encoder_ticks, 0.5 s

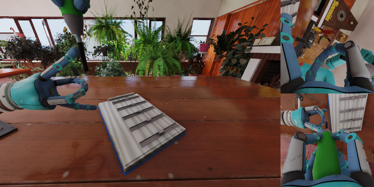R joints 112 31 -70 83 -69 99 34, 422 -10 321, 1 -1 -100, -71 -71 0, 27, tips 0 -21 122, 20 0 122, 0 19 123, -21 0 122. L joints 44 41 -55 100 -30 32 -17, 428 -4 157, 0 -100 2, 97 0 25, 0, tips 0 5 111, 81 0 119, 0 -5 111, -86 0 117. Torso joints 379. Base. Head -24 25. Camera 162 -37 243, 83 -36 -42, -40 -92 0
3326,2398,1250,2998,1260,3172,2436,27,0,-21,122,20,0,122,0,19,123,-21,0,122,2554,2520,1420,3181,1711,2414,1850,0,0,5,111,81,0,119,0,-5,111,-86,0,117,379,0,0,2048,1778,2333

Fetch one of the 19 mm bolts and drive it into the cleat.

3315,2394,1268,2996,1248,3185,2284,12,1,9,102,-20,5,88,2,-23,86,17,5,92,2570,2535,1419,3204,1713,2398,1872,0,0,3,109,81,0,119,0,1,107,-87,0,116,379,0,0,2048,1776,2333
